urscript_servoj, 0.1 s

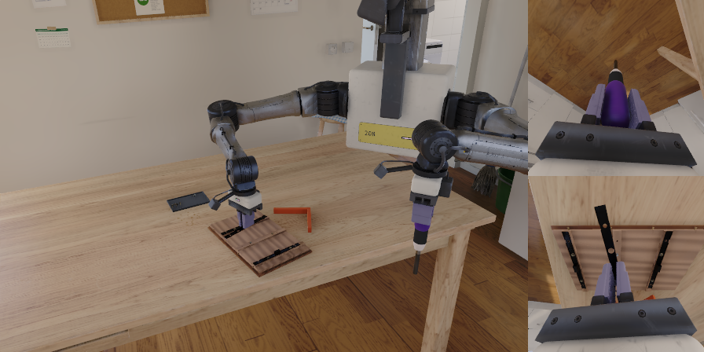R joints 81 57 -94 105 82 -80 65, 501 -310 105, 0 0 -100, -28 -96 0, 7. L joints 90 40 -77 100 93 -102 -28, 530 185 276, 0 -1 -100, -100 -2 0, 34. Torso joints 435. Base. Camera 1384 286 763, -77 -46 -43, -49 87 -4
servoj([1.4171, 0.9939, -1.6377, 1.8372, 1.4282, -1.4027, 1.1378]) # right
rq_move(237) # right
servoj([1.5663, 0.6900, -1.3508, 1.7476, 1.6150, -1.7795, -0.4867]) # left
rq_move(163) # left
set_torso([0.435])
set_base([0.000, 0.000, 0.0000])

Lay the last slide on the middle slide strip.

servoj([1.4229, 1.0209, -1.6624, 1.9415, 1.4177, -1.3974, 1.3474]) # right
rq_move(255) # right
servoj([1.5704, 0.6883, -1.3492, 1.7447, 1.6175, -1.7833, -0.4875]) # left
rq_move(251) # left
set_torso([0.434])
set_base([0.000, 0.000, -0.0001])
